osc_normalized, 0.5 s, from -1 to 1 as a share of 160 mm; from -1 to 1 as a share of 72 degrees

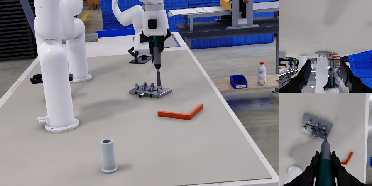R 448 -65 221, -1 -2 -100, 95 -31 0, 30. L 403 280 88, -1 -77 -64, 100 -1 0, 70. Camera 347 -1870 588, 1 95 -30, 100 -3 -7

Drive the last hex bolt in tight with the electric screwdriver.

[-0.001, 0.012, -0.025, 0.000, 0.000, 0.000, 1.00, 0.000, 0.000, 0.000, 0.000, 0.000, 0.000, -0.57]
